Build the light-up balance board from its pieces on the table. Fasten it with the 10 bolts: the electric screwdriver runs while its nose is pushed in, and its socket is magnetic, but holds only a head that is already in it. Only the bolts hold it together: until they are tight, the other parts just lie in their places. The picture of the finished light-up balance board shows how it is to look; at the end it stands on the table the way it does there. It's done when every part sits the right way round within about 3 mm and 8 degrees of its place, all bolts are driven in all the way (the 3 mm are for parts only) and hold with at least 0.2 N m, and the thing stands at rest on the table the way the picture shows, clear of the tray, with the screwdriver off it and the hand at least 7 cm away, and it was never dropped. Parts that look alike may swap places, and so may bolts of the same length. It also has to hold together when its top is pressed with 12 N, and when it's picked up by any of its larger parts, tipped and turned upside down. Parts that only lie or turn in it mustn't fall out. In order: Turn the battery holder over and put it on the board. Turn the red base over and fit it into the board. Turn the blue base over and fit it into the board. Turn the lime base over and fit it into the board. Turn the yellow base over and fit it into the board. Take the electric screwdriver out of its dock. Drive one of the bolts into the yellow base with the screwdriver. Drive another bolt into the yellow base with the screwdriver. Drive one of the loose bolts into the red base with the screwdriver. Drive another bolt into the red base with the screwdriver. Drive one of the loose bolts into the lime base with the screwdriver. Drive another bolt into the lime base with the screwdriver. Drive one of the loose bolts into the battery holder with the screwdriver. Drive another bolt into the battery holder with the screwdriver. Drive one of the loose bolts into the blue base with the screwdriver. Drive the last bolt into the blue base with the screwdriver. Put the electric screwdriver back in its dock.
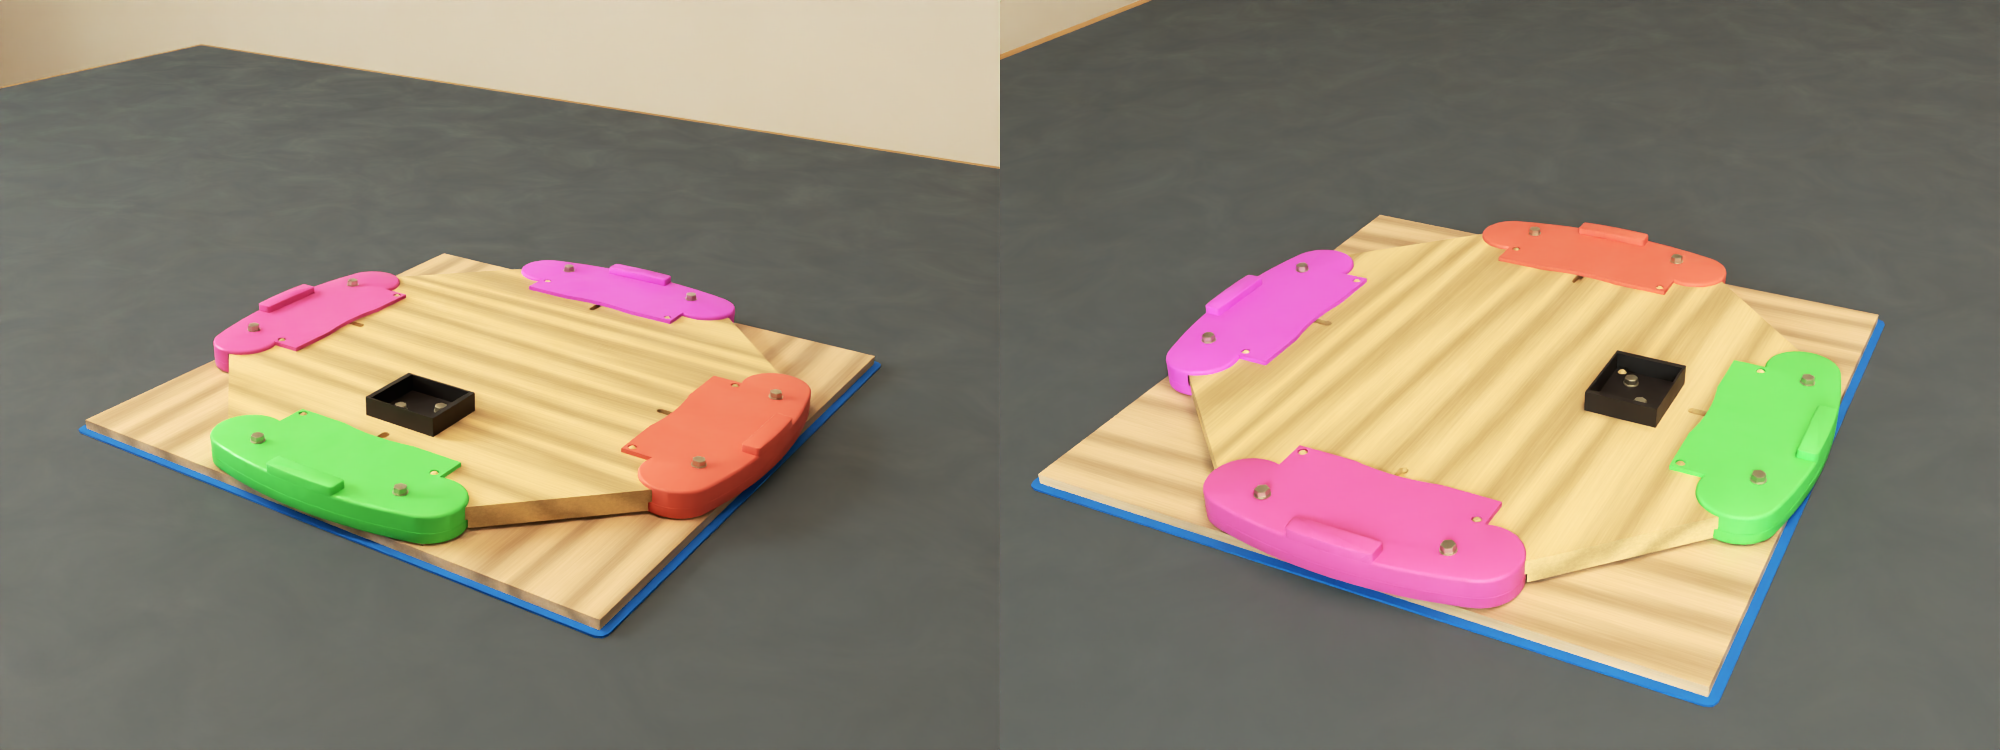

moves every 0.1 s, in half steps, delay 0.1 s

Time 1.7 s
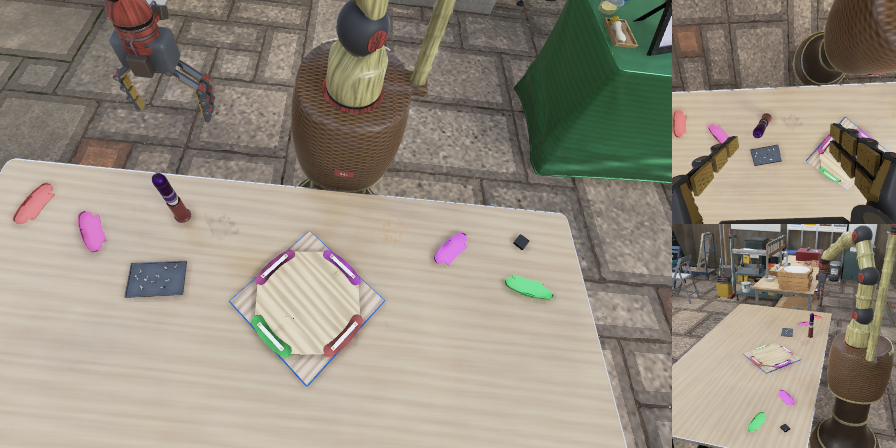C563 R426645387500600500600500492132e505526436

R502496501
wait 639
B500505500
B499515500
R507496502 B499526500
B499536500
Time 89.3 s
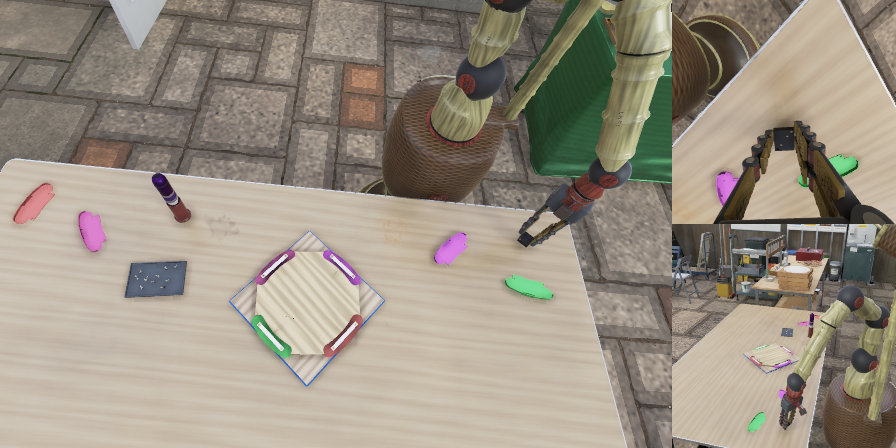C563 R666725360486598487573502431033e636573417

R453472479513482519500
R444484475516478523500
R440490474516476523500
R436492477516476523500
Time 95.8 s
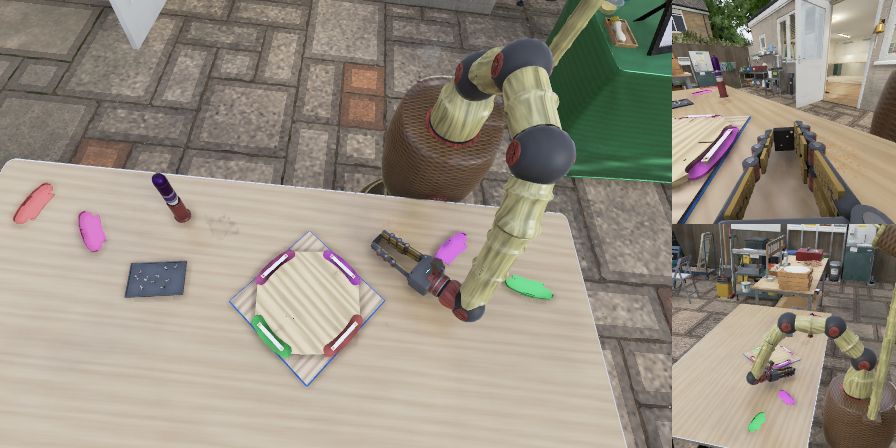C563 R552727349429519568569501572033e604621351

R499510502
R499508502
R499504502
R499502502
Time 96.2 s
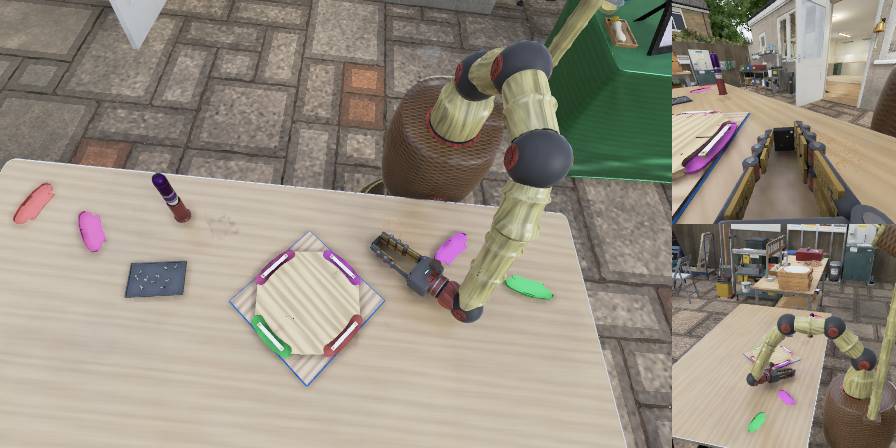C563 R552730349429519568569500572033e604623351

R499500502500500500515
hold
hold
hold
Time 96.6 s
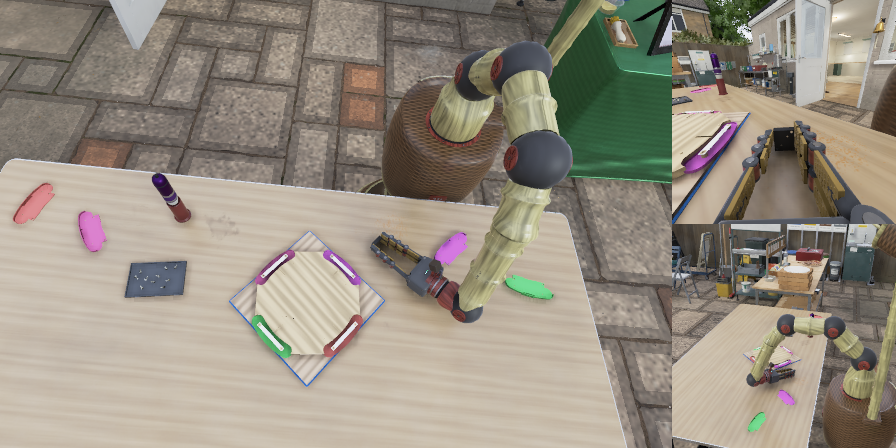C563 R552730349429519568569500572035e604624350

hold
hold
hold
hold
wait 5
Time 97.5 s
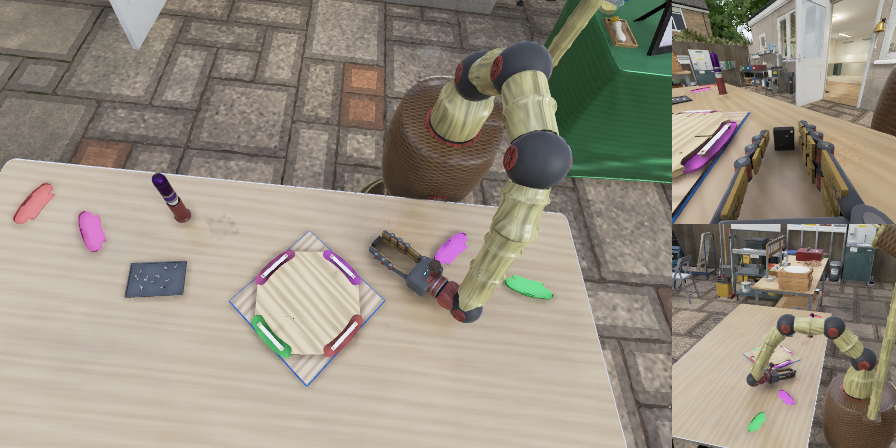C563 R551730349429519568569500572048e604624350

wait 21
R502496500
R505494497
R509490494
R512480491
R514470490498502499500
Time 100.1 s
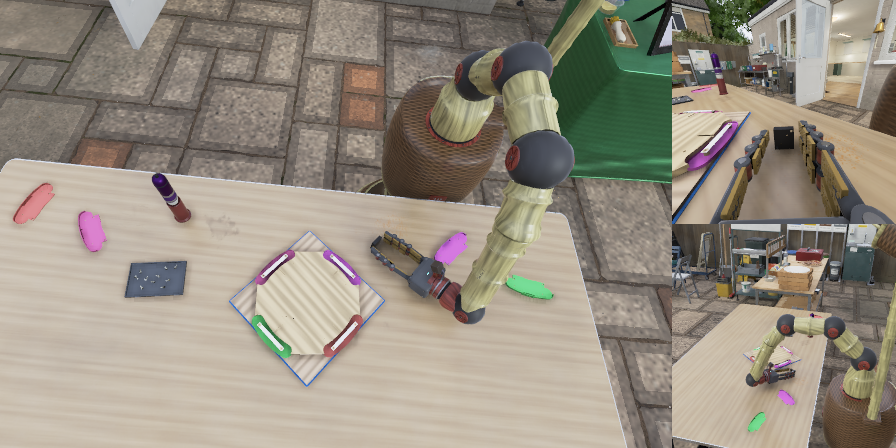C563 R553729348429519568569500572048e605624350

R512464491495504497500
R507462496490508494500
R500462502486514493500
R495468505481520490500
